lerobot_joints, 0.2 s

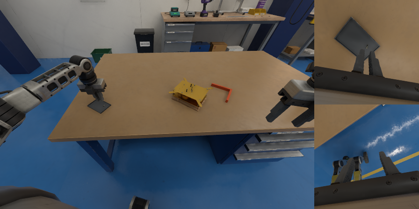R joints 85 63 -74 107 91 -101 43, 420 -300 212, 0 0 -100, 0 -100 0, 60. L joints 50 54 -45 73 64 -89 24, 505 433 64, 9 3 -100, 25 -97 0, 12. Torso joints 379. Base. Head 14 45. Camera 119 19 494, 69 17 -71, 24 -97 0
{"right_j1.pos": 84.7, "right_j2.pos": 63.2, "right_j3.pos": -74.2, "right_j4.pos": 106.6, "right_j5.pos": 91.0, "right_j6.pos": -101.2, "right_j7.pos": 43.2, "right_grip.pos": 55, "left_j1.pos": 49.7, "left_j2.pos": 54.3, "left_j3.pos": -44.7, "left_j4.pos": 73.4, "left_j5.pos": 63.5, "left_j6.pos": -88.6, "left_j7.pos": 23.6, "left_grip.pos": 11, "t1.pos": 378.9, "forward.pos": 0.0, "left.pos": 0.0, "turn_left.pos": 0.0, "pan.pos": 13.7, "tilt.pos": 45.0}

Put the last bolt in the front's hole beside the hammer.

{"right_j1.pos": 84.5, "right_j2.pos": 63.2, "right_j3.pos": -74.3, "right_j4.pos": 106.6, "right_j5.pos": 90.9, "right_j6.pos": -101.0, "right_j7.pos": 43.2, "right_grip.pos": 55, "left_j1.pos": 48.2, "left_j2.pos": 54.5, "left_j3.pos": -47.1, "left_j4.pos": 73.0, "left_j5.pos": 64.1, "left_j6.pos": -84.9, "left_j7.pos": 23.6, "left_grip.pos": 11, "t1.pos": 380.4, "forward.pos": 0.1, "left.pos": -0.1, "turn_left.pos": 0.0, "pan.pos": 13.7, "tilt.pos": 45.0}
